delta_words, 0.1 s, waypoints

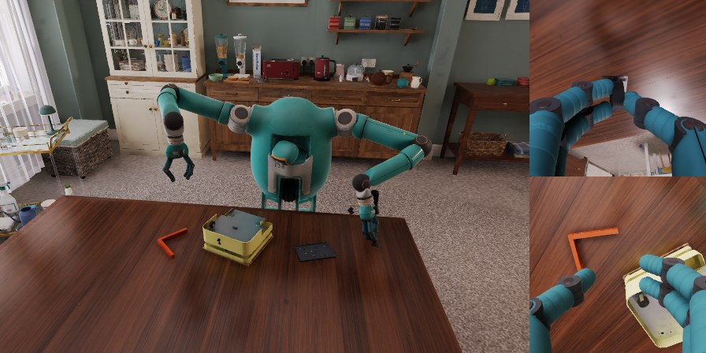R -339 649 1260, 0 100 0, 83 0 56, 40, tips 0 -29 145, 12 28 146, -12 27 147. L 449 858 1149, 29 93 -21, 58 0 81, 6, tips 0 12 145, 12 -11 146, -12 -11 146. Base. Camera 922, 0 46 89, 100 -1 0

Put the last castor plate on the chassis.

R right 0 close 1t500500500i500500500m500501499 L up 5 tipaway 0 close 6t500490495i500508497m500508497 B500500500
